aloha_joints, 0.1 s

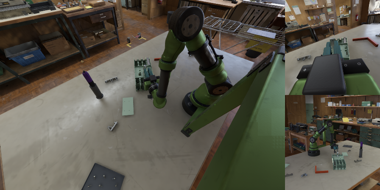R joints -37 41 19 139 -149 133 127, 335 105 145, 87 -49 6, -49 -87 0, 13. Camera 31 449 536, 41 -41 -81, -71 -71 0
[-0.648, 0.712, 0.325, 2.424, -2.604, 2.324, 2.221, 0.14]

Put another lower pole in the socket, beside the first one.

[-0.656, 0.708, 0.315, 2.423, -2.594, 2.311, 2.228, 0.14]
